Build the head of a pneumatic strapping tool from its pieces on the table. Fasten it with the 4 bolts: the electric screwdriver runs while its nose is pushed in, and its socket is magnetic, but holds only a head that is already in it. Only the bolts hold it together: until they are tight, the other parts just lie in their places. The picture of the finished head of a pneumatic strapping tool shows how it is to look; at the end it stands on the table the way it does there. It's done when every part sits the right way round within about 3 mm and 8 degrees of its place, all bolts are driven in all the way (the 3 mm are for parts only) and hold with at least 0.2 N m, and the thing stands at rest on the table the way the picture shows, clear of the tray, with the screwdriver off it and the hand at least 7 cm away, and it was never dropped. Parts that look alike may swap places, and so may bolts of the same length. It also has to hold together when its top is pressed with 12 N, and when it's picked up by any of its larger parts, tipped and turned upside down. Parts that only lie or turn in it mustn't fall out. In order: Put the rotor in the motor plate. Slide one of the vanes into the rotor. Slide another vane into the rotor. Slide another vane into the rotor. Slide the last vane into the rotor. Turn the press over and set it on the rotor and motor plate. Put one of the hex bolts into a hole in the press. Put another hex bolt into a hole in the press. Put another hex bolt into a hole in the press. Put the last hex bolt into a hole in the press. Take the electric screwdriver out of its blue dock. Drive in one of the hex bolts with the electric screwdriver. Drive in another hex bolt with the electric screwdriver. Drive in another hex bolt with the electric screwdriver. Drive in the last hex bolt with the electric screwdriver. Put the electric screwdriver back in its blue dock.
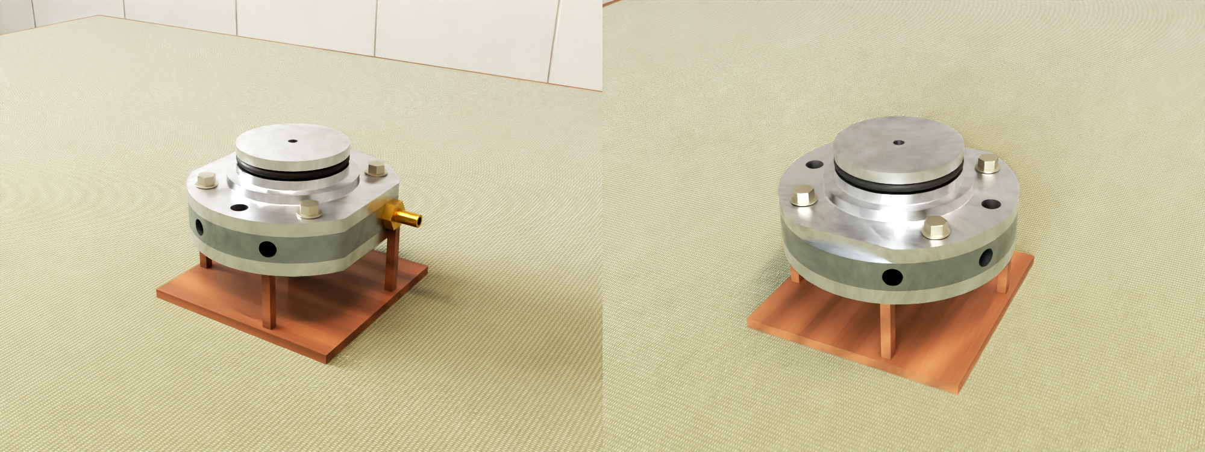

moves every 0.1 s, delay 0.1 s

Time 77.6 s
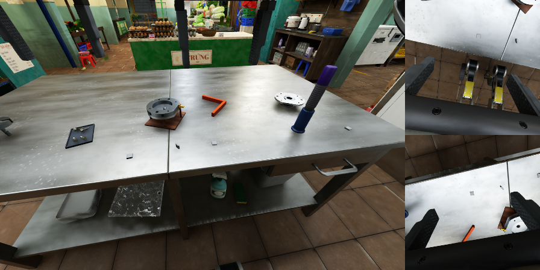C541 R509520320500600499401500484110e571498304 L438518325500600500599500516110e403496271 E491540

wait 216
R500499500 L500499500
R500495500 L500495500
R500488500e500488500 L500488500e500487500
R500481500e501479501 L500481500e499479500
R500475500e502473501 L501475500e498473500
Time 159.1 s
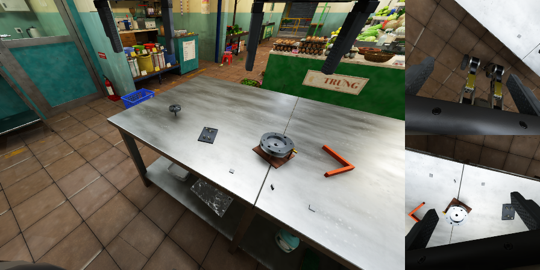C540 R535520314500600499401500514110e588497272 L469519340500600500599500485110e420497305 E515540

R494500502501498500500 L492500497500498500500 B500500580
R495499501 L494500497 B500500582
R496500501500499500500 L496500499500499500500 B500500583
R497500501 L497500500500499500500 B500500584
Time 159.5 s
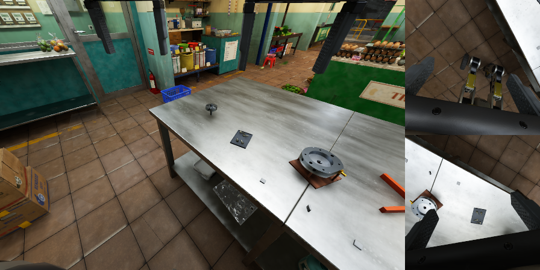C540 R533520315500600499401500512110e586497272 L465519339500600500599500488110e417497303 E515540

L498499499 B500500583
L500499499 B500500581
R502500499 L502500500 B500500579
R503500499 L504500501500501500500 B500500577
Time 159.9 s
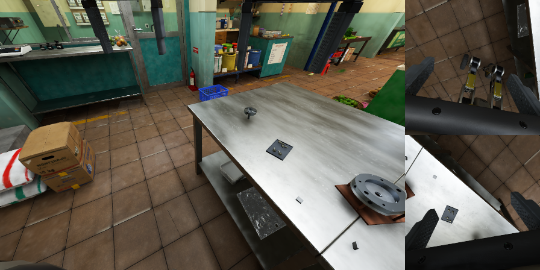C540 R532520315500600499401500512110e584497275 L465519339500600500599500489110e414497300 E515540

R504500499500501500500 L505500501 B500500573
R505500498 L506500501500502500500 B500500568
R506500498500502500500 L507500502 B500500563
R507500497500503500500 L509500503500502500500 B500500558
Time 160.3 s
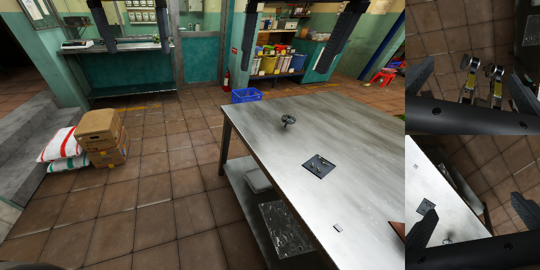C540 R534520314500600499401500513110e586497273 L467519339500600500599500486110e417497303 E515540

R508500497 L510500503500502501500 B500500552
R509500497500502500500 L511500502500503501500 B500500545
R510500496500503500500 L512500502500503500500 B500500538
R510500495500503500500 L513500503500503500500 B500500531
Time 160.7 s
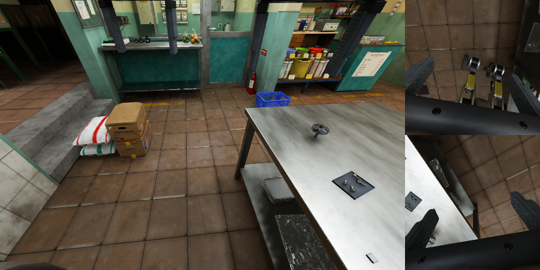C540 R537520313500600499401500516110e589497272 L472519340500600500599500483110e420496304 E515540

R511500495500503500500 L514500503500503500500e513502507 B500500523
R511500495500504500500 L516500503500503500500 B500500514
R512500495500504500500 L516500503500504500500 B500500506
R511500494500503500500 L515500502500504500500 B505500502
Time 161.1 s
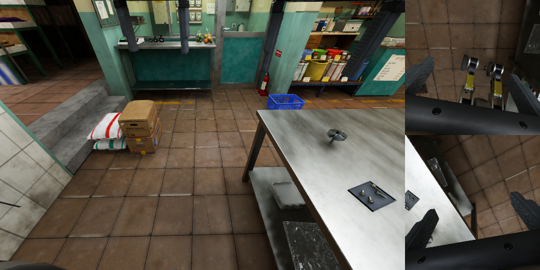C540 R542520311500600499402500522110e592498271 L478518342500600500598500478110e424496305 E515540

R509500495500503500500 L512500501500503500500 B516500500
R506500499 L508501503 B531500500
R504501502 L505502504 B543500500
B553500500
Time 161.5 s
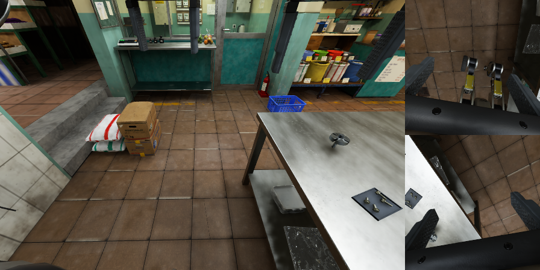C540 R545520309500600500403500525110e595498267 L482518342500600500597500475110e428496305 E515540

B559500500
L500500500500501500500 B562500500
B561500500
L500500500 B558500500
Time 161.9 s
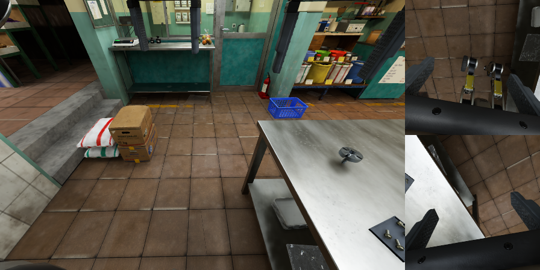C540 R546520309500600499403500525110e595498269 L482518342500600500597500474110e429495306 E515540

B551500501
B541500501
B528500500
B515500499
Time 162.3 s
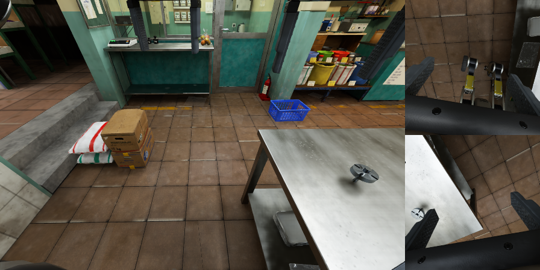C540 R546520309500600499403500525110e595498267 L482519342500600500597500474110e428495305 E515540

R499499498 L498498498 B504500505
R495499501500499500500 L493499497500498500500 B499500519
R487499505500497500500 L483499497500496500500 B499500533
R483500508500495500500 L477500497500495500500 B500500538
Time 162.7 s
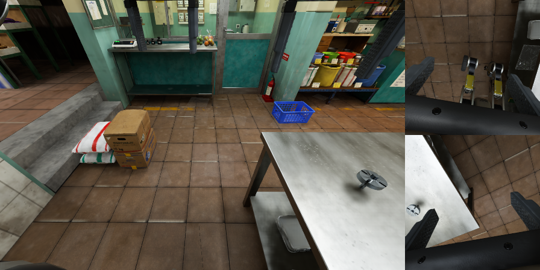C540 R543520310500600499403500523110e593498271 L479518342500600500597500477110e426496306 E515540

R488501506 L485501499 B501500529
R502500499500500500500 L503500500500500500500 B501500513
R514500494501504500500 L518500502500503500500
R517500493501505501500 L521500503500505500500
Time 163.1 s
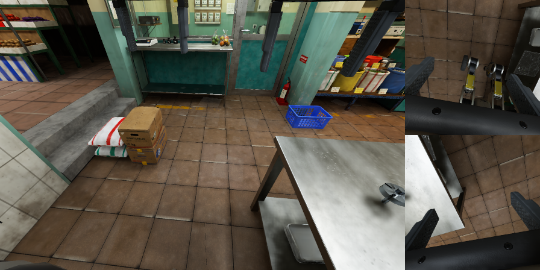C540 R542520311500600499402501521110e592498272 L478518342500600500598500479110e424496305 E515540

R510500495500503501500 L514500502
R504500497 L506500501500501500500
hold
R500500500
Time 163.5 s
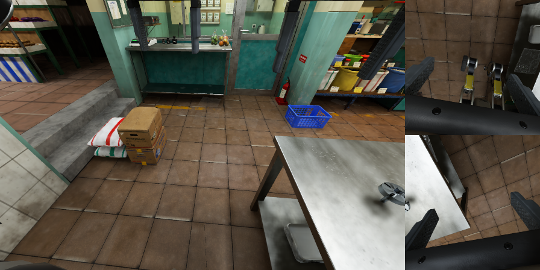C540 R546520309500600500403500525110e596499269 L483518342500600500597500475110e429496307 E515540

hold
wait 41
E498500
E483500
E459500
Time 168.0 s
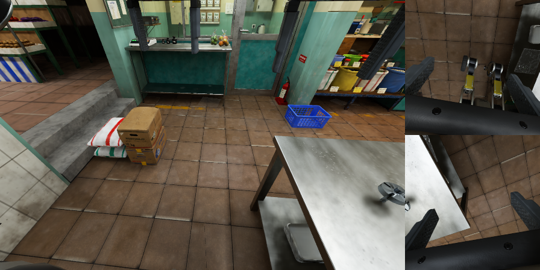C540 R545520309500600499403500525110e595499270 L482518342500600500597500475110e428496306 E515540

E441500
E443500
hold
hold
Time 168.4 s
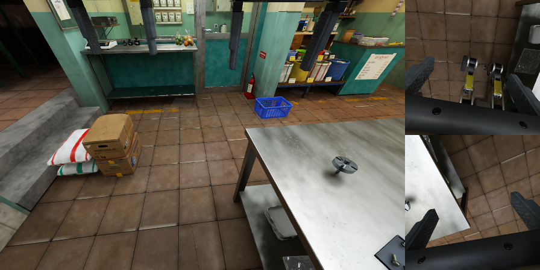C540 R527520317500600499400500503110e584499289 L458518335500600500600500497110e413496289 E502540

hold
hold
hold
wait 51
R502502501500502500500
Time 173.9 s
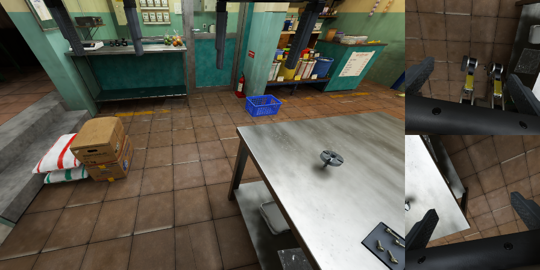C540 R523520318500600499400500499110e582499292 L454518334500600500600500500110e411496286 E500540

R507506502500506500500e508497494
R515511504500513500500e517493488
R524517505500521500500e524490481
R531523507500528500495e528494480
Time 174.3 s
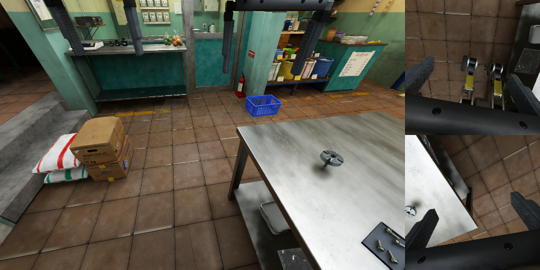C540 R528524319500600499401500513110e586497290 L454518334500600500600500500110e411496286 E500540

R536527509500533500500
R539529511500536500500
R541531511500537500500e529514486
R542531511500537500496
